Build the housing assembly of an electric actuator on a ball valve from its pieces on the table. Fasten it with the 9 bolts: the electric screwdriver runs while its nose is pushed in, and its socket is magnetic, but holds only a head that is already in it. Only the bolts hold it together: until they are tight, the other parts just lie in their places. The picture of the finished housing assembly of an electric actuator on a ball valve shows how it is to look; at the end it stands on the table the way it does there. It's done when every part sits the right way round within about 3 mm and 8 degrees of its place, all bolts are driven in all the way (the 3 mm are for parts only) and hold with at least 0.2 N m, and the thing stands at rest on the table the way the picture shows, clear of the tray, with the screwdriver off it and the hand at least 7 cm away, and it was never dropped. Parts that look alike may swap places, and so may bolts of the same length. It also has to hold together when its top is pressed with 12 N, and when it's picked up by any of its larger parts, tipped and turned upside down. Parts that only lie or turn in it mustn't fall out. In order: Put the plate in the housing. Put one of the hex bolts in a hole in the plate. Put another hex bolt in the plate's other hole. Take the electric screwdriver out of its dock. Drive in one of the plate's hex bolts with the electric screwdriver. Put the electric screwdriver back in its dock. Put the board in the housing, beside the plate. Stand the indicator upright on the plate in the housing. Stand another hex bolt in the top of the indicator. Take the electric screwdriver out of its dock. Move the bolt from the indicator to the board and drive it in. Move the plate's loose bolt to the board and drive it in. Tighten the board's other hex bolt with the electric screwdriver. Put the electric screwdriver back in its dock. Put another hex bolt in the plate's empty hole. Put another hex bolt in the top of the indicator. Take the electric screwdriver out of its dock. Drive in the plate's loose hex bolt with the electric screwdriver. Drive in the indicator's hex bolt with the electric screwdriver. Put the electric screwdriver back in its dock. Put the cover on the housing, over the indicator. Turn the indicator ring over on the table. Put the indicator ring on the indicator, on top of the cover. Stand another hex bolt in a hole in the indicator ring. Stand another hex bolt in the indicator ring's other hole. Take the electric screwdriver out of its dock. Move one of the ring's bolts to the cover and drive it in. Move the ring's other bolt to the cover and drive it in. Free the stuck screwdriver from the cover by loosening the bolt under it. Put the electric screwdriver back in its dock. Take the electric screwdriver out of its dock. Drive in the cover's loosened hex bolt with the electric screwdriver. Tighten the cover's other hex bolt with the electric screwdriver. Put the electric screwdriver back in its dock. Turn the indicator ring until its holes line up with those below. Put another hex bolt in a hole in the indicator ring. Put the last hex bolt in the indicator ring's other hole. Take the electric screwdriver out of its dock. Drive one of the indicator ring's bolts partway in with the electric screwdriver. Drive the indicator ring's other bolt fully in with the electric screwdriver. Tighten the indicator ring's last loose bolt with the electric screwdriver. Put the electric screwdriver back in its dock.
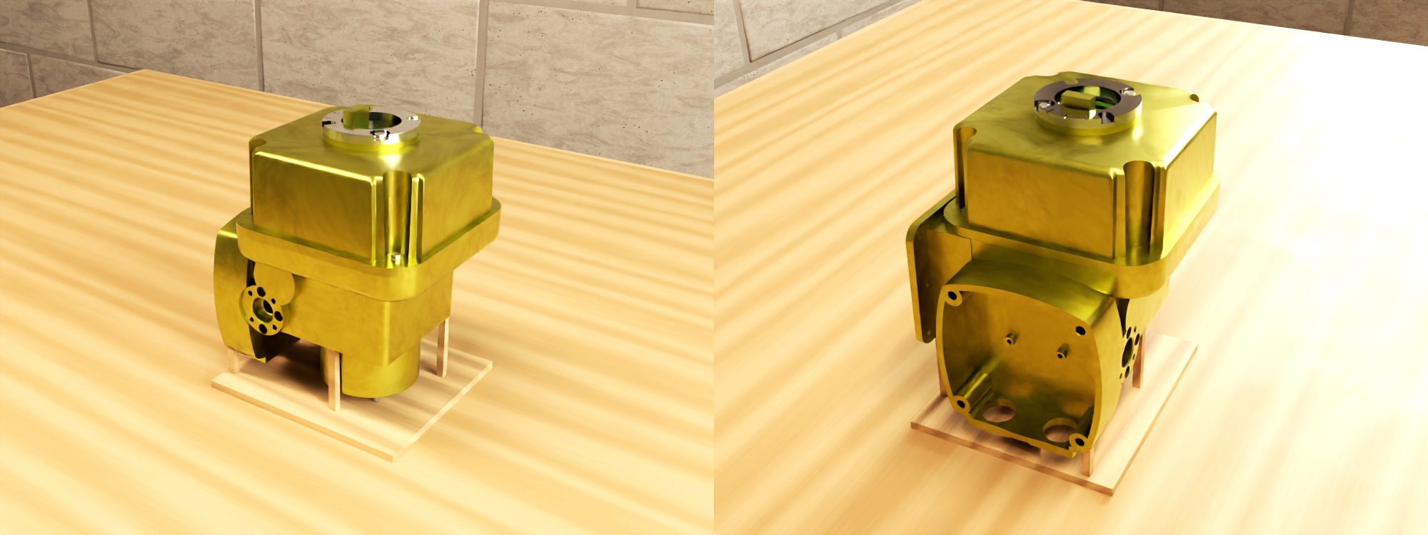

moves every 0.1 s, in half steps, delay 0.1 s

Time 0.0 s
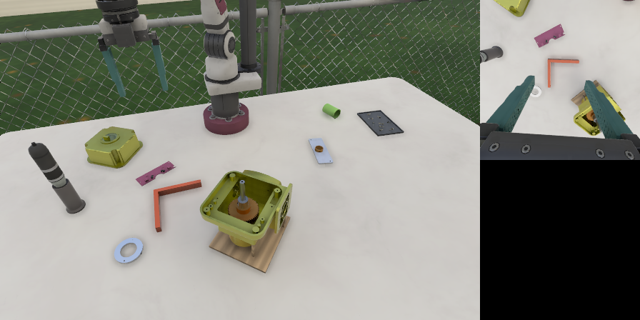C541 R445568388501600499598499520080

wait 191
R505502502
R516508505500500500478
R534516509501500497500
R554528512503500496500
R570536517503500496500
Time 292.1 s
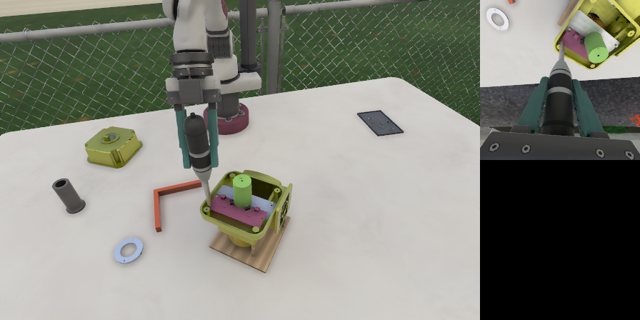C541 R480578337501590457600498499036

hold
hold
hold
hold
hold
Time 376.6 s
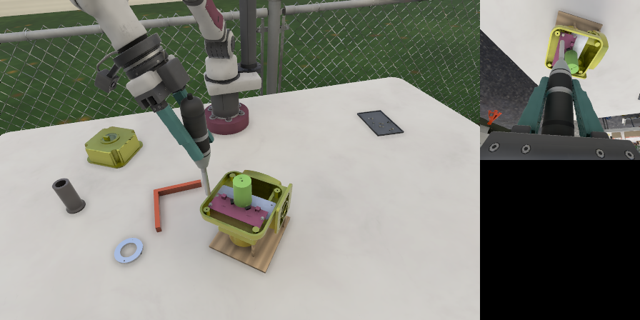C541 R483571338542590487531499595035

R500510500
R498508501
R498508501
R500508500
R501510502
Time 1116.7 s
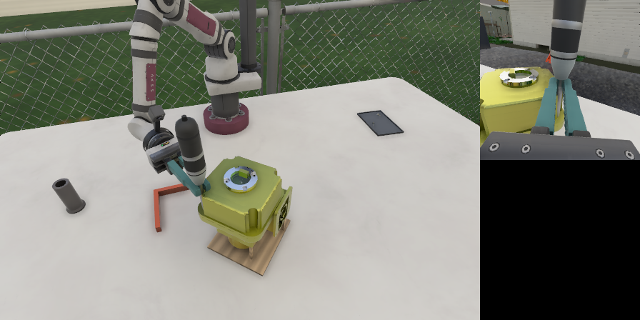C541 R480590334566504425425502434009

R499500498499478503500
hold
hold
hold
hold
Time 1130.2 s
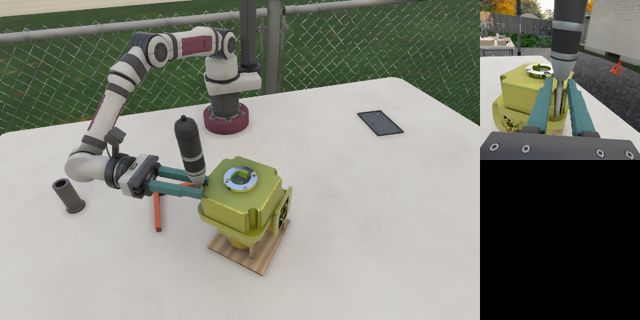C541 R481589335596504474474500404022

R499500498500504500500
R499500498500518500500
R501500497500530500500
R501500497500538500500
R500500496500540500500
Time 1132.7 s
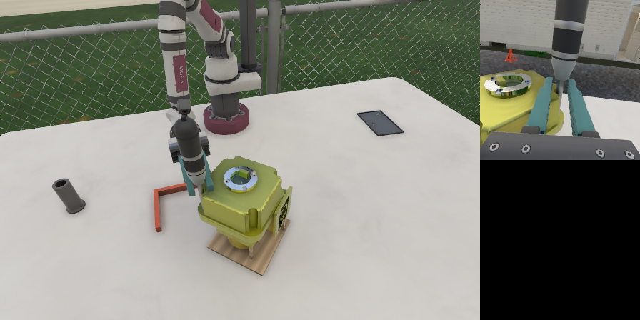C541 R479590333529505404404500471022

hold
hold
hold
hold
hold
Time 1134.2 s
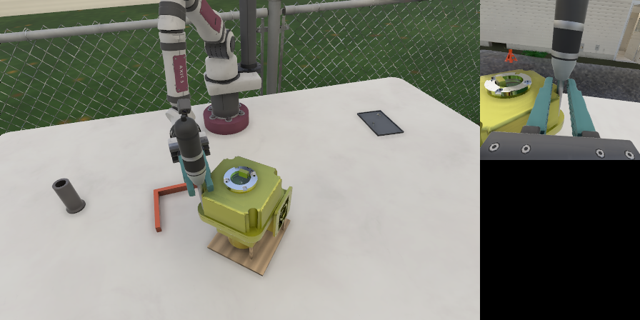C541 R479590333529505404404500471022

hold
hold
hold
hold
hold
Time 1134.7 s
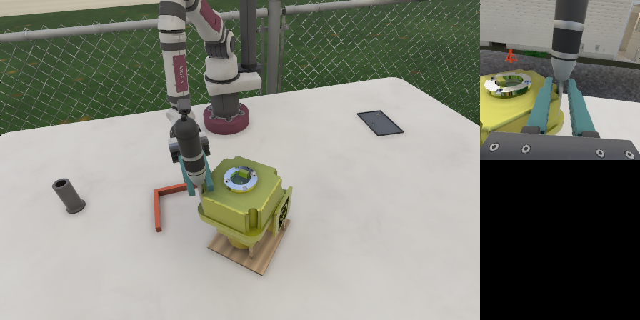C541 R479590333529505404404500471022

hold
hold
hold
hold
hold
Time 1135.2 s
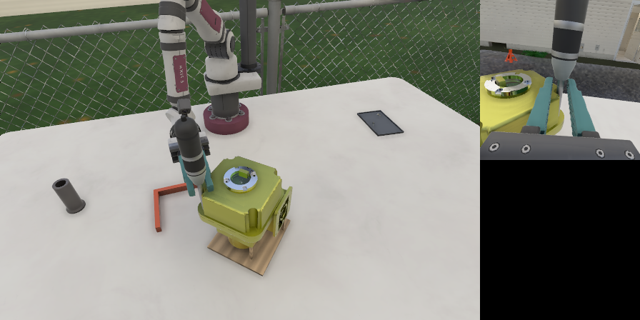C541 R479590333529505404404500471022

hold
hold
hold
hold
hold
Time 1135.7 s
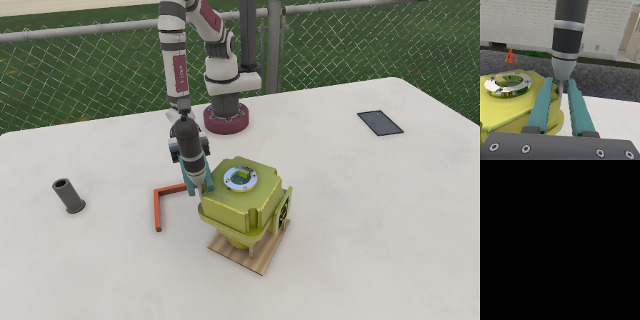C541 R479590333529505404404500471022

hold
hold
hold
hold
hold
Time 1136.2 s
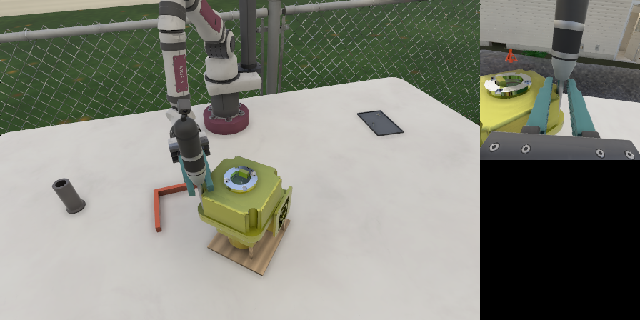C541 R479590333529505404404500471022

hold
hold
hold
hold
hold
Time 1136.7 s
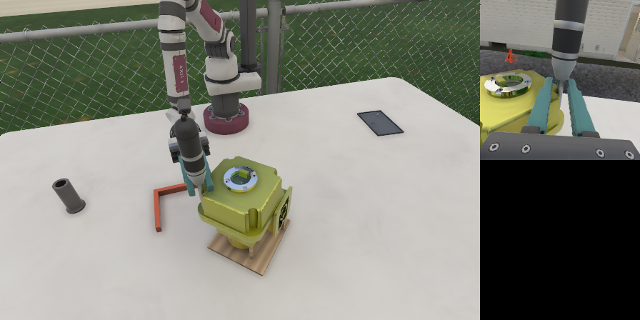C541 R479590333529505404404500471022

hold
hold
R500500500500500500478
hold
hold
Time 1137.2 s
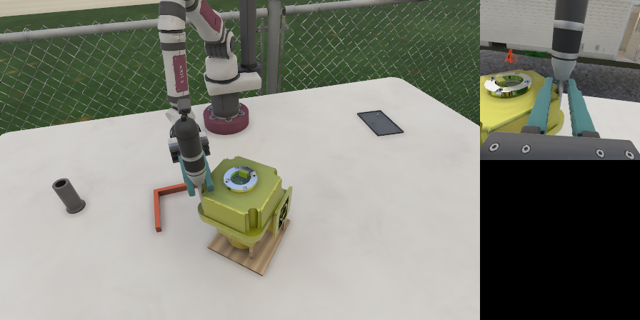C541 R479590333529505404404500471018

hold
hold
hold
hold
hold
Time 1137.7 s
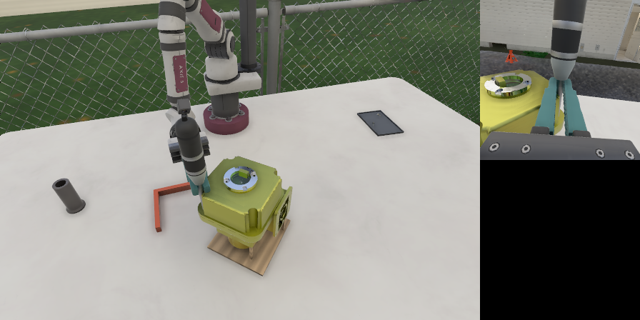C541 R479590333529504404404501471010

hold
hold
hold
hold
hold
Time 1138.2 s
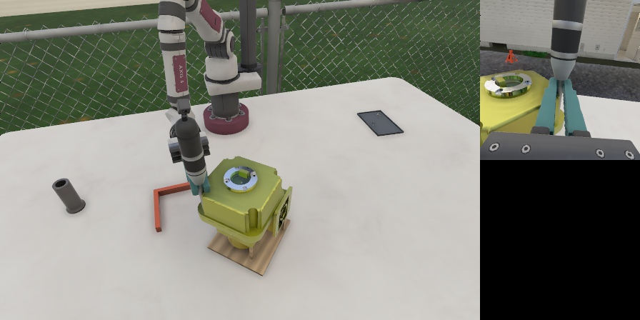C541 R479590333529504404404501471009

hold
R500500500500492500500
R500500500500480500500
R500500500499472503500
R503502501499472503500
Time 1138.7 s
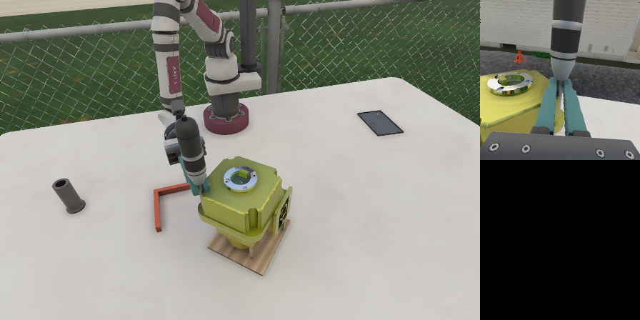C541 R480590333541504409409501459010

R501502502499472503500
R501502502499470503500
R501500502499470503500
R501500502499472503500
R501500502499472503500
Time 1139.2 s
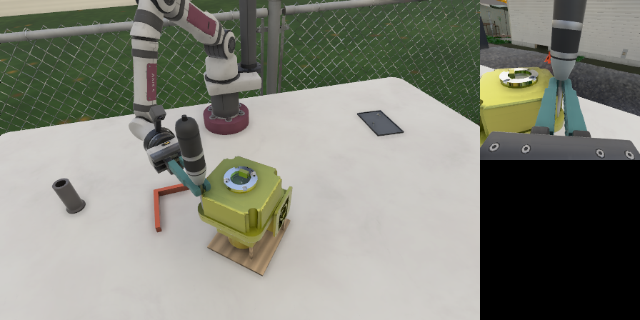C541 R480590333564504424424501435009

R501500502498472501500
R499500503498472501500
R498500501498470501500
R498500501498470501500
R498500501498472501500
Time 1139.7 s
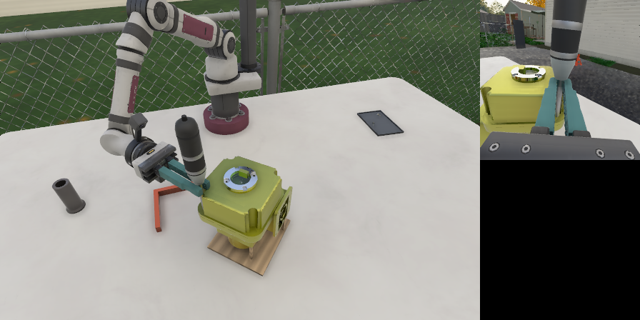C541 R481590334584504445445501416009

R498500501498472501500
R498500501498472501500
R498500501498472501500
R499500503498472501500
R499500503498480501500
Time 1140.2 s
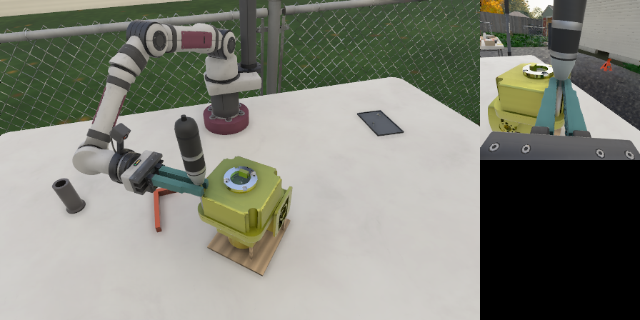C541 R481590335595505470470501404009

hold
hold
R500500500499500498500
hold
hold
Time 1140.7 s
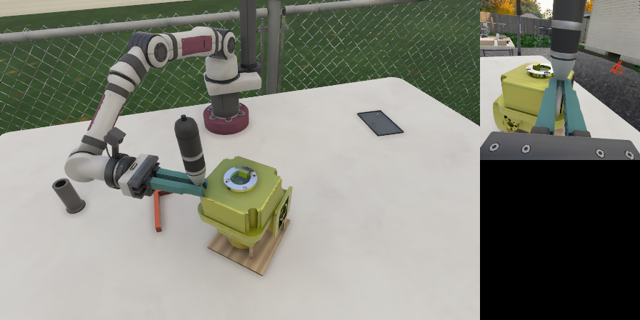C541 R481590335596504474474501403009

R500500500498500501514
R500500500498500501513
hold
hold
hold
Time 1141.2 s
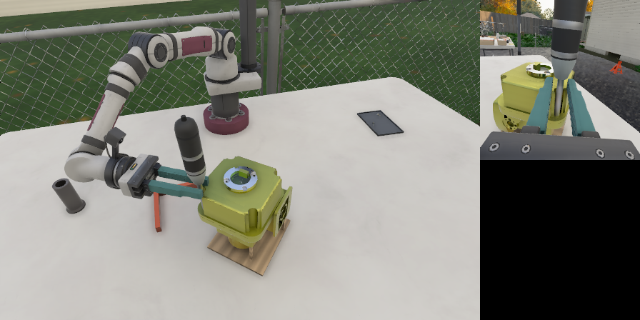C541 R481590335596505474474500403022

hold
hold
hold
hold
hold
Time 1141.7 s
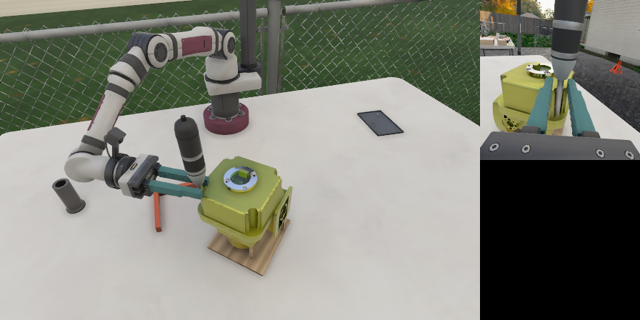C541 R481590335596505474474500403022

R500500500500506500500
R501500497500520500500
R501498497500534500500
R501498497500540500500
R500500496500540500500
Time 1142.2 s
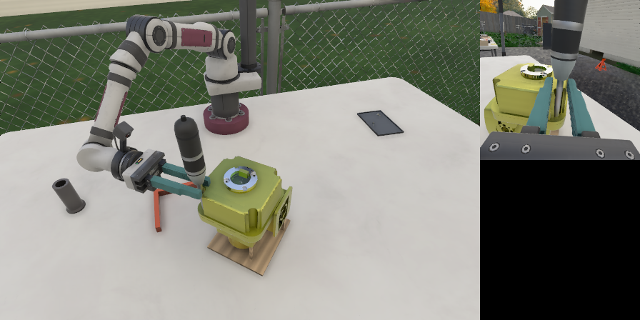C541 R481589334589504454454500411022

R498500496500538500500
R498500496500538500500
R499500498500538500500
R499500498500538500500
R499500498502538499500
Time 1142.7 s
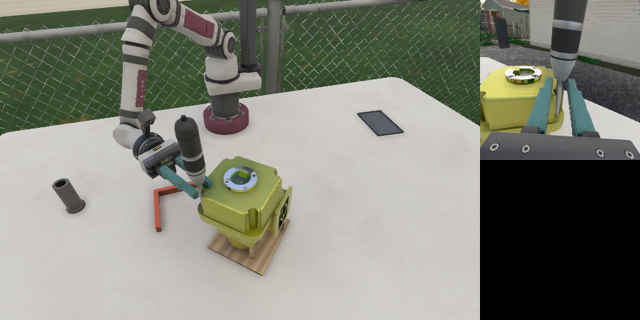C541 R480590333567504426426500433022

R499500498502538499500
R498500496500540500500
R498500496500540500500
R499500498500538500500
R499500498500534500500
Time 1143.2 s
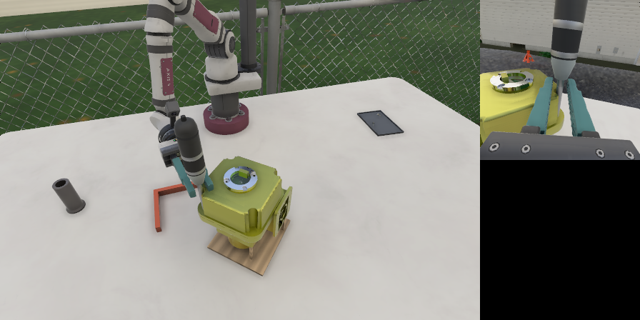C541 R480590333537504407407501463022

hold
R500500500500506500500
hold
hold
hold
